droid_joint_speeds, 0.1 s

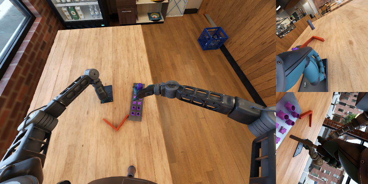R joints 79 40 -104 105 -5 22 -5, 483 69 193, 59 75 -29, -79 62 -1, 0, tips 66 95 79, 21 30 72, 5 27 64, -12 29 63. L joints 38 44 -48 77 87 -104 -115, 440 310 -1, -5 7 -100, 77 63 0, 0, tips 18 -38 106, 20 -51 107, 7 -45 62, -10 -43 56. Torso joints 324. Base. Head 7 66. Camera 220 7 706, 41 5 -91, 12 -99 0

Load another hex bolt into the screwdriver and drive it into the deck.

[0.01, 0.00, 0.00, -0.01, 0.00, 0.01, 0.00, 1.00, 0.000, 0.000, 0.000, 0.000, 0.000, 0.000, 0.000, 0.000, 0.000, 0.000, 0.000, 0.000, 0.06, 0.04, 0.15, 0.09, 0.20, -0.15, 0.45, 1.00, 0.000, 0.000, 0.000, 0.000, 0.000, 0.000, 0.000, 0.000, 0.000, 0.000, 0.000, 0.000, -0.001, 0.000, 0.000, 0.00, 0.00, 0.00]
